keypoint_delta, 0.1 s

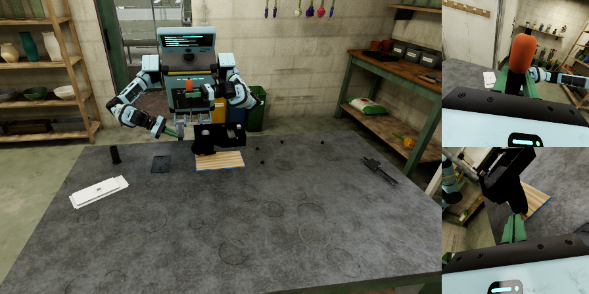R -240 682 1188, 90 43 -6, -25 39 -89, 2. L -163 456 1193, -97 0 -26, -26 0 97, 29. Base. Camera 1593, 0 54 84, 100 0 0

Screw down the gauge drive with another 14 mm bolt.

R501501504511470496517460501 L463499494505500479489500535 B500500500
